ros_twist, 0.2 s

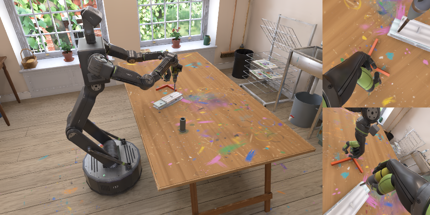R 608 32 196, -1 4 -100, 64 77 2, 26, tips 16 28 123, 25 68 125, 6 69 125, -10 43 56, -22 42 51. L 548 198 83, -67 -14 -73, -74 23 63, 3, tips 18 -34 106, 18 -60 108, 7 -44 74, -10 -40 66, -21 -39 60. Base. Camera 92 -1551 980, 20 81 -55, 96 -26 -3

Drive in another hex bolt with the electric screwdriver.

right_twist: {linear: {x: -0.001, y: -0.001, z: -0.005}, angular: {x: 0.00, y: 0.00, z: 0.00}}
right_gripper: {position: 0.011}
right_thumb: {thumb_x: 0.000, thumb_y: 0.000, thumb_z: 0.000}
right_index: {index_x: 0.000, index_y: 0.000, index_z: 0.000}
right_middle: {middle_x: 0.000, middle_y: 0.000, middle_z: 0.000}
right_ring: {ring_x: 0.000, ring_y: 0.000, ring_z: 0.000}
right_little: {little_x: 0.000, little_y: 0.000, little_z: 0.000}
left_twist: {linear: {x: 0.000, y: 0.000, z: 0.000}, angular: {x: 0.00, y: 0.00, z: 0.00}}
left_gripper: {position: 0.003}
left_thumb: {thumb_x: 0.000, thumb_y: 0.000, thumb_z: 0.000}
left_index: {index_x: 0.000, index_y: 0.000, index_z: 0.000}
left_middle: {middle_x: 0.000, middle_y: 0.000, middle_z: 0.000}
left_ring: {ring_x: 0.000, ring_y: 0.000, ring_z: 0.000}
left_little: {little_x: 0.000, little_y: 0.000, little_z: 0.000}
cmd_vel: {linear: {x: 0.000, y: 0.000}, angular: {z: 0.00}}
